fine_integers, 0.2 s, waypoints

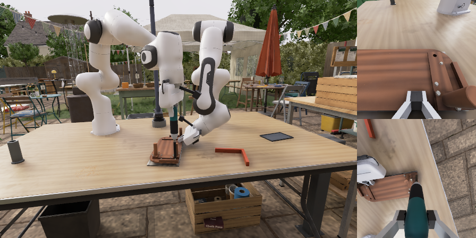R 605 39 229, 0 1 -100, 92 -40 0, 31. L 394 94 34, -21 -83 -52, -97 24 -1, 0. Camera 1301 -38 380, -96 13 -25, 14 99 -3
60525,3899,22854,-26214,-17180,-152,3126,39443,9437,3446,13653,-17575,7691,0

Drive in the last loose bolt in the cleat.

60521,3985,22920,-26218,-17185,-162,2158,39315,9423,2855,13739,-17550,7618,7
